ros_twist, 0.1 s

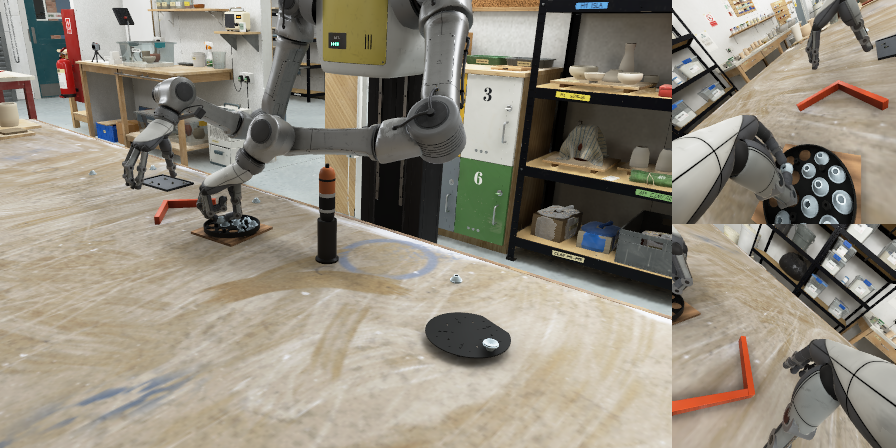R 550 -293 72, 0 0 -100, 99 14 0, 104, tips 9 -10 133, 25 112 135, 7 113 135, -11 113 131. L 561 -1 34, -5 -11 -99, -78 62 -3, 3, tips 18 -38 122, 19 -66 123, 7 -48 73, -11 -44 65. Base. Camera 1237 966 457, -69 -63 -35, -68 74 1

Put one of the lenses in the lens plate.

right_twist: {linear: {x: 0.000, y: 0.000, z: 0.000}, angular: {x: 0.00, y: 0.00, z: 0.00}}
right_gripper: {position: 0.104}
right_thumb: {thumb_x: 0.000, thumb_y: 0.000, thumb_z: 0.000}
right_index: {index_x: 0.000, index_y: 0.000, index_z: 0.000}
right_middle: {middle_x: 0.000, middle_y: 0.000, middle_z: 0.000}
right_ring: {ring_x: 0.000, ring_y: 0.000, ring_z: 0.000}
left_twist: {linear: {x: -0.005, y: -0.009, z: -0.016}, angular: {x: 0.00, y: 0.00, z: 0.00}}
left_gripper: {position: 0.000}
left_thumb: {thumb_x: 0.000, thumb_y: 0.000, thumb_z: 0.000}
left_index: {index_x: 0.000, index_y: 0.000, index_z: 0.000}
left_middle: {middle_x: 0.000, middle_y: 0.000, middle_z: 0.000}
left_ring: {ring_x: 0.000, ring_y: 0.000, ring_z: 0.000}
cmd_vel: {linear: {x: 0.000, y: 0.000}, angular: {z: 0.00}}
